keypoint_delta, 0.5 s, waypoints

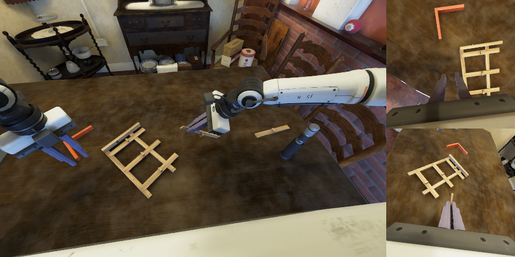R -8 442 336, -58 80 17, -2 -23 97, 4. L -370 426 210, 0 100 0, 63 0 77, 28. Base. Head -7 53. Camera 593, 0 80 61, 100 0 0

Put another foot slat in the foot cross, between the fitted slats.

R466481494448448514464465503 L535478502515493526524504520
